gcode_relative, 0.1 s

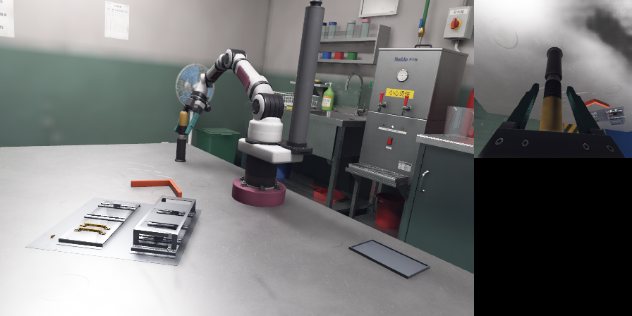R 37 -496 131, 49 13 -86, -26 97 0, 58. Camera 711 862 376, -57 -79 -22, -82 56 10

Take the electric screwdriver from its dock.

G91 G1 X1.8 Y0.4 Z-2.9
